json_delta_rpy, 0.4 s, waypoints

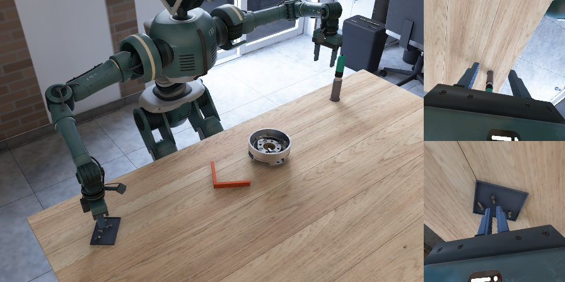R 350 -599 36, 0 1 -100, 97 -25 0, 11. L 373 443 264, 0 -1 -100, -100 -8 0, 65. Base. Camera 1354 -945 1130, -61 50 -61, 64 77 -2

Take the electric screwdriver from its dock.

{"right": {"position": {"x": 0.1, "y": -0.1, "z": -0.1}}, "left": {"position": {"x": -27.3, "y": 161.6, "z": -10.5}, "rotation": {"roll": 0.3, "pitch": 0.5, "yaw": -8.9}}}
